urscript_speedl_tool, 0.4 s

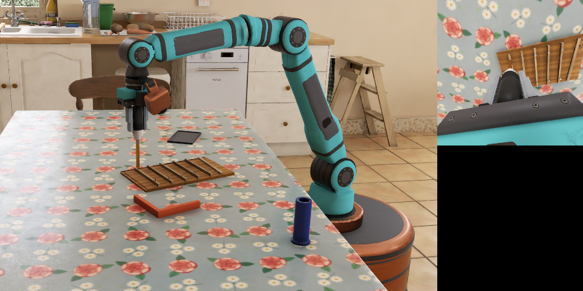R -231 480 1701, 1 100 0, 83 0 56, 36. Base. Camera 1395, 1 30 95, 100 -3 0

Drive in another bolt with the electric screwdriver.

speedl(in_tool([0.000, 0.003, 0.004, 0.00, 0.00, 0.00]), a=5)
rq_move(194)
set_base([0.000, 0.000, 0.000])
